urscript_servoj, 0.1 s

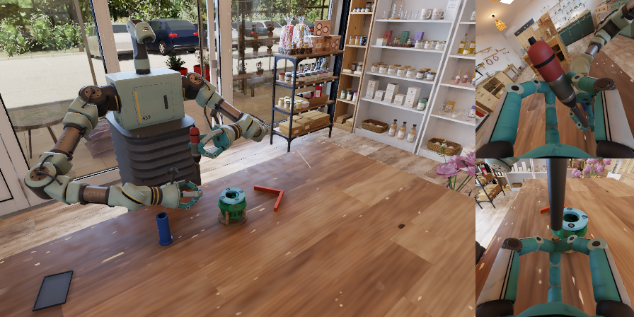R joints 54 43 -73 98 -60 39 -144, 490 -16 884, 8 95 -30, 85 -22 -47, 0, tips 0 -8 132, 7 5 133, -5 3 131. L joints 47 35 -42 111 -85 44 -139, 497 -12 1070, 17 -98 -3, -98 -17 1, 21, tips 0 29 147, 6 -12 139, -5 -12 139. Torso joints 333. Base. Camera 1256 -400 1460, -72 52 -46, 59 81 -1
servoj([0.9407, 0.7453, -1.2779, 1.7119, -1.0547, 0.6868, -2.5053]) # right
rq_move(255) # right
set_thumb([0.000, -0.008, 0.132]) # right
set_index([0.007, 0.005, 0.133]) # right
set_middle([-0.005, 0.003, 0.131]) # right
servoj([0.8255, 0.6150, -0.7403, 1.9426, -1.4825, 0.7690, -2.4322]) # left
rq_move(218) # left
set_thumb([0.000, 0.029, 0.147]) # left
set_index([0.006, -0.012, 0.139]) # left
set_middle([-0.005, -0.012, 0.139]) # left
set_torso([0.333])
set_base([0.000, 0.000, 0.0000])

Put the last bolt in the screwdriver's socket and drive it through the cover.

set_thumb([0.001, -0.001, 0.128]) # right
set_index([-0.006, -0.003, 0.121]) # right
set_middle([0.005, -0.003, 0.122]) # right
servoj([0.8049, 0.6130, -0.7412, 1.9395, -1.4777, 0.7648, -2.4560]) # left
rq_move(246) # left
set_thumb([0.000, 0.002, 0.135]) # left
set_index([-0.008, 0.004, 0.125]) # left
set_middle([0.006, -0.002, 0.131]) # left
set_base([0.000, 0.000, -0.0002])
